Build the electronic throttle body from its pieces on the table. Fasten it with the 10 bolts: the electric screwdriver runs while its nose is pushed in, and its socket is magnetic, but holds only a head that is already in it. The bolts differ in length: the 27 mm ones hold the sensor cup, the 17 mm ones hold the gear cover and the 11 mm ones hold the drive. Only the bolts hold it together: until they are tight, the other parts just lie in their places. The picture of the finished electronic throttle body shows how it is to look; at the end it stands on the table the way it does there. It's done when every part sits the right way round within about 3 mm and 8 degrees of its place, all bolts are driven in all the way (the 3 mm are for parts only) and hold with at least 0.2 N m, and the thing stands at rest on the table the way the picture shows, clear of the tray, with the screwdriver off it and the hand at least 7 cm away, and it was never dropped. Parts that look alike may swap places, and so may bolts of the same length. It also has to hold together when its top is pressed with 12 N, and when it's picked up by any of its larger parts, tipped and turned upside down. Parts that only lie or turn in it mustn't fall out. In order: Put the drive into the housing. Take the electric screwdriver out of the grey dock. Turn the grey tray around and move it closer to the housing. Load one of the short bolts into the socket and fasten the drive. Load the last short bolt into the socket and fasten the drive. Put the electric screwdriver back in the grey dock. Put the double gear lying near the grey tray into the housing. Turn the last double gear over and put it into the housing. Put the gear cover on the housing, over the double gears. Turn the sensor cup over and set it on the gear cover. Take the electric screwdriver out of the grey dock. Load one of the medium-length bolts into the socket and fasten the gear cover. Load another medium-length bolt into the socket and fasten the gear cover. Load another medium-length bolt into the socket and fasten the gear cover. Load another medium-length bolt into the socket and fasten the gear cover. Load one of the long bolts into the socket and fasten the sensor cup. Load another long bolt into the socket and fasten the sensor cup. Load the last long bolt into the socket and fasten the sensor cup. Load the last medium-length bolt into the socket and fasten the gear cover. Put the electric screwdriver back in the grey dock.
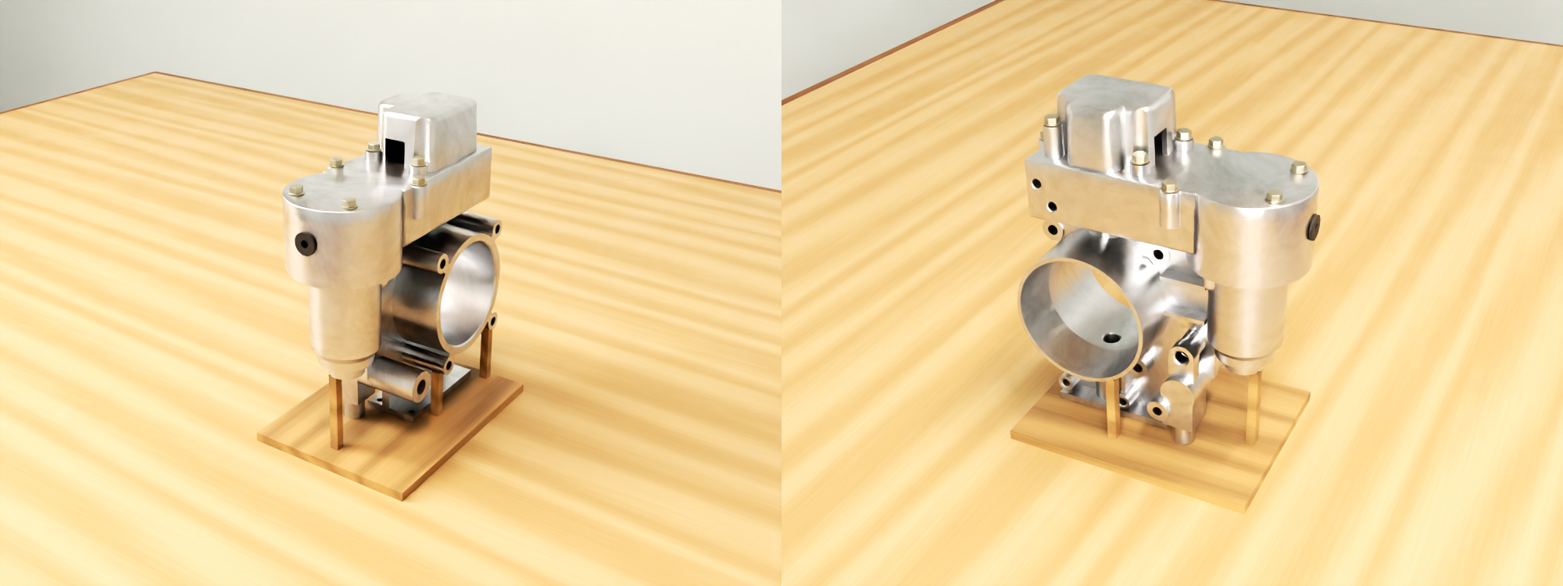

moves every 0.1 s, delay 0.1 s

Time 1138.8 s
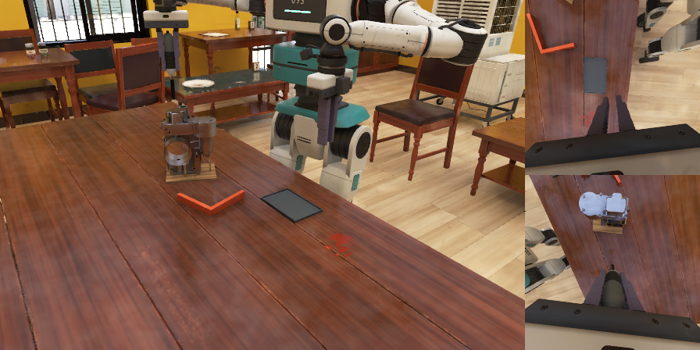C526 R425570578500600498401500485030e422515653 L539595487499600500568500574017e613535489

R477513540500489500500
R477513540501488500500
R477511537501489500500
R479509533501490500500
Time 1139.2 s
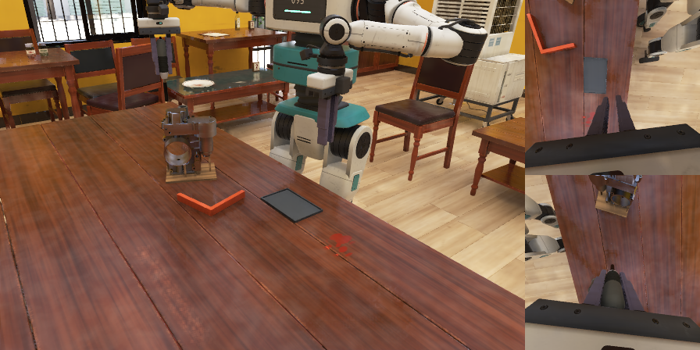C526 R415577596501600498406500467030e426519671 L538595487499600500568500574017e613535489

R485506525500493500500
R492504516500495500500
R496502508
hold
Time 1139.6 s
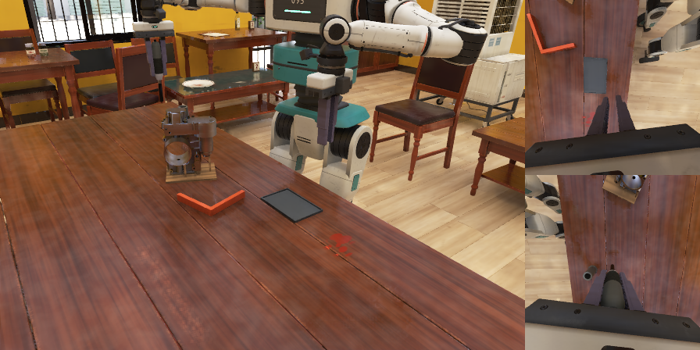C526 R409580607502600498410501456030e430520680 L538595487499600500568500574017e613535489

hold
hold
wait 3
R500496501 L500498500 B496500498
R500496504 L497498500500501500500 B483500491
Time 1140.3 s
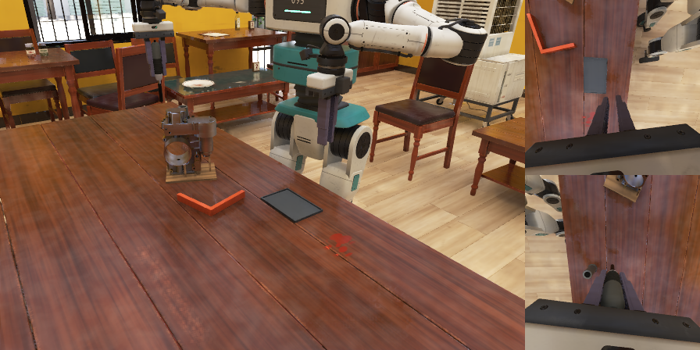C526 R408581608502600499410501456030e430520680 L538595487499600500568500573017e613535489

R501497510500502500500 L493498502500502500500 B468500484
R502498516499503501500 L491498504500502500500 B459501479
R501498513499502501500 L492499503500502500500 B459501479
B469501484
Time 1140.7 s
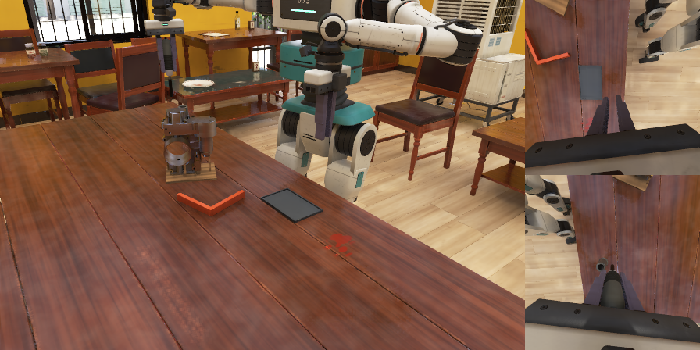C526 R417580627501600499407500462030e444520697 L538594496500600501573500569017e613536494

R499500493501499499500 L503501498500499500500 B486500493
R499500486501498499500 L509501496500498500500
R498500485501498500500 L509502496500498500500
R499500491 L507501499500498500500
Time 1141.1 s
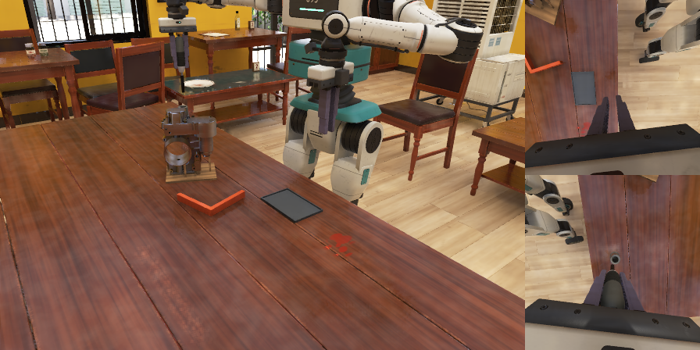C526 R423580635501600498407501464030e451520705 L542594503500600500574500567017e616536499

R501501497499499500500 L504501501
hold
hold
hold
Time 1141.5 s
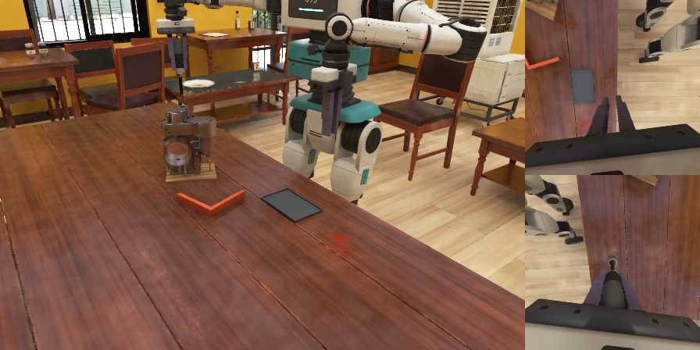C526 R422580632501600498407501463030e450520703 L544595502500600500573500568017e618536499

L501500500
hold
L500500500
hold
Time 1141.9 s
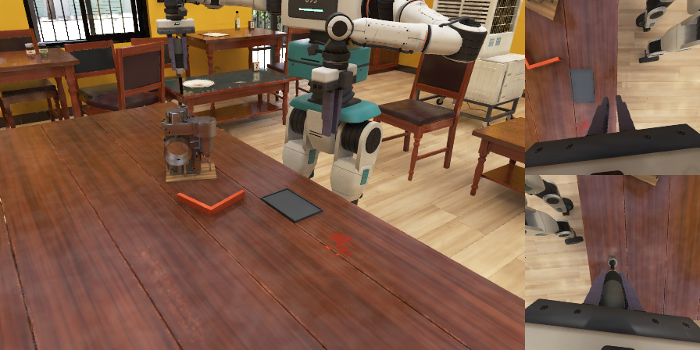C526 R423580633501600498407501463030e450520703 L544595502500600500573500568017e618536499

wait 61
R500501500
R500506500
R500512499
R501520499
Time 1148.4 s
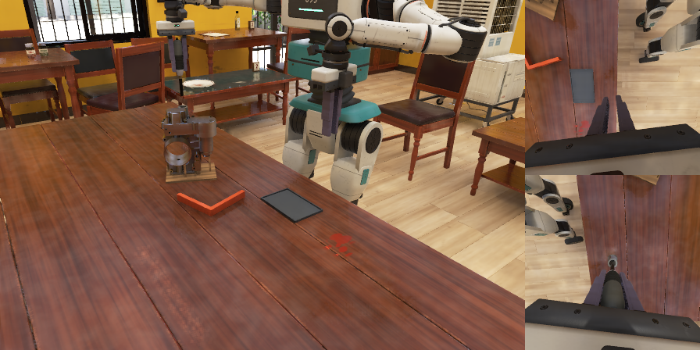C526 R423583633501600498407501463030e450521703 L544595502500600500573500568017e618536499

R501526499
R501528498
R500528498
R500529499
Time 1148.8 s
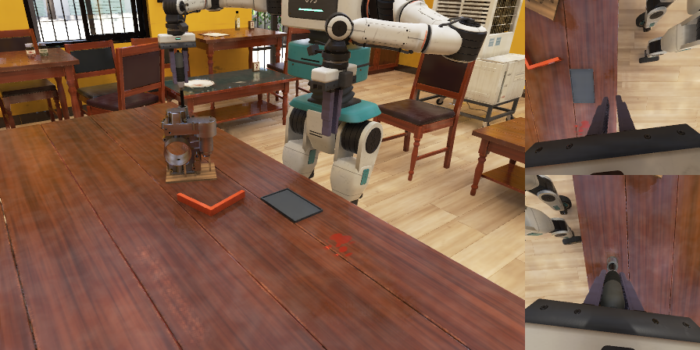C526 R423594632502600498407501463030e450523703 L544595502500600500573500568017e618536499

R499528500
R499527501
R499524501
R500518500
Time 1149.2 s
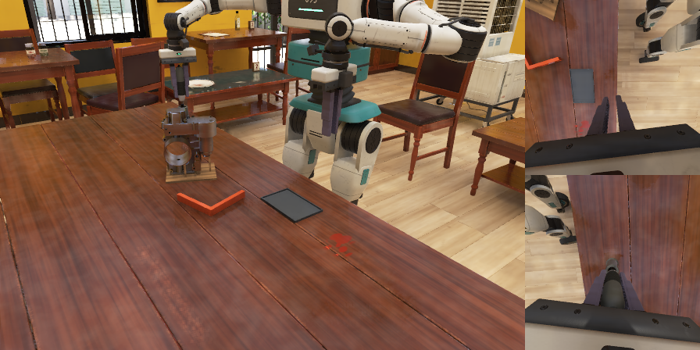C526 R422607632502600498407501463030e449525701 L544595502500600500573500568017e618536499

R500513500
R501509500
R501506500
R501503500
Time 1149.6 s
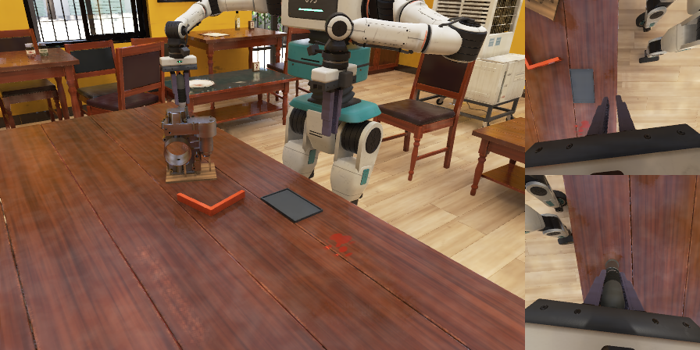C526 R423613632502600498407501463030e449527701 L544595502500600500573500568017e618536499

hold
R500500499
R500500499500500500500
hold
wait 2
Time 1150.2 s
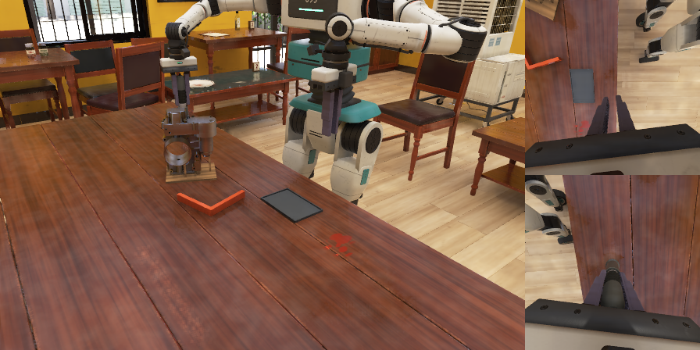C526 R423614632501600499407501463030e449527700 L544595502500600500573500568017e618536499

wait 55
R500500499500500500528
hold
hold
hold
hold
hold
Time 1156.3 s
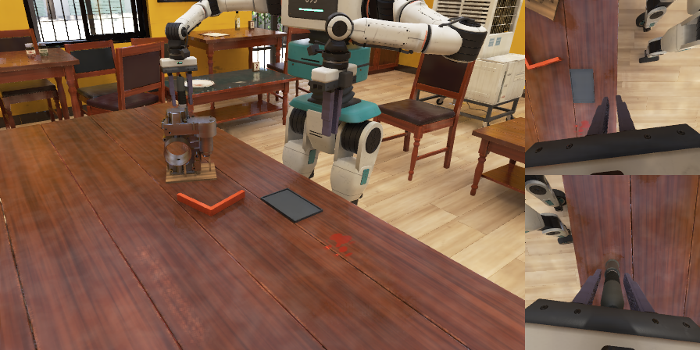C526 R423614632501600499407501463058e448527700 L544595502500600500573500568017e618536499

hold
R500497501
R500492501
R500484501
R499477502
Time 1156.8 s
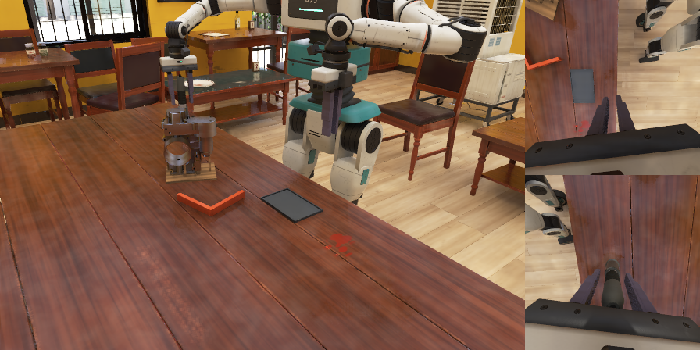C526 R423612632501600499407501463058e449526701 L544595502500600500573500568017e618536499

R499472502
R499469501
R499468501
R499466500
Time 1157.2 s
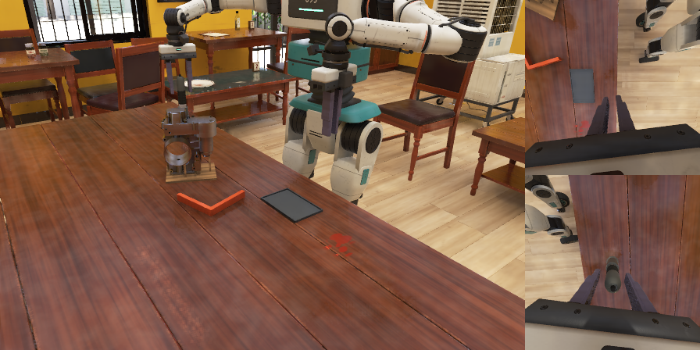C526 R422600633501600499407500463058e450524703 L544595502500600500573500568017e618536499

R500466500
R501467500
R501468501
R499468501
